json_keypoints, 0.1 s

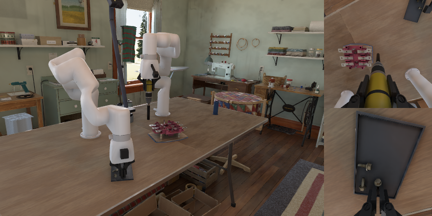R 575 -474 790, 7 -3 -100, 42 91 0, 5. L 379 -139 1098, -2 1 -100, -38 -92 -1, 36. Camera 1310 -1024 1345, -66 70 -28, 72 69 3
{"right": {"points": [567.0, -470.1, 909.6, 570.2, -485.5, 790.0, 580.7, -462.8, 789.9]}, "left": {"points": [381.2, -140.7, 1218.3, 368.4, -164.8, 1098.2, 389.6, -113.3, 1098.5]}}

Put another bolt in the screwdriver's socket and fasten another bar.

{"right": {"points": [566.9, -470.1, 913.6, 571.2, -483.2, 794.0, 579.6, -465.1, 794.0]}, "left": {"points": [381.2, -140.7, 1219.5, 371.3, -157.6, 1099.4, 386.6, -120.5, 1099.6]}}
